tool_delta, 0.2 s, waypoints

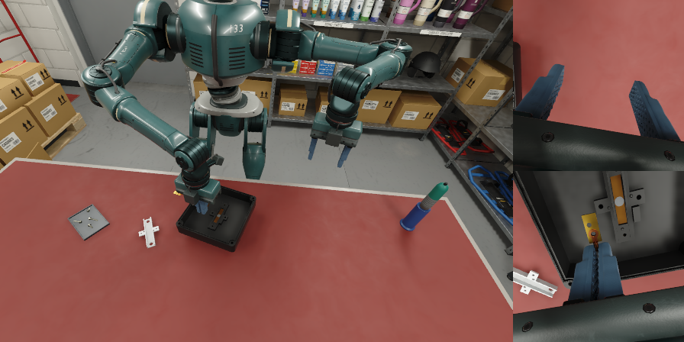R -129 573 405, 0 100 -1, 94 0 -34, 3. L 211 421 476, 0 100 0, 94 0 -34, 70. Base. Camera 677, 4 71 70, 100 -5 0

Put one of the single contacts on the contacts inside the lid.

R491510510500500500497 L500500500 B500500500
